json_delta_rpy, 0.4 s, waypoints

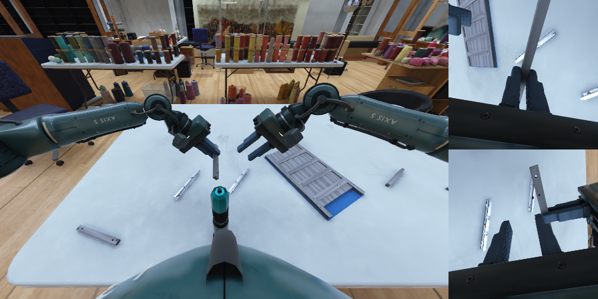R 423 -63 191, 0 66 -75, 7 75 66, 33. L 463 32 150, 0 -65 -76, -6 76 -65, 10. Base. Head 0 42. Camera 113 0 480, 74 0 -67, 0 -100 0

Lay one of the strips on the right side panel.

{"right": {"position": {"x": -2.3, "y": 27.6, "z": -3.7}, "rotation": {"roll": 2.9, "pitch": -3.1, "yaw": 2.9}}, "left": {"position": {"x": -5.7, "y": -27.6, "z": 3.8}, "rotation": {"roll": -4.1, "pitch": -2.3, "yaw": -2.2}, "grip": 0.00}, "base": {"forward": -0.2, "left": 0.0, "turn_left": 0.0}}
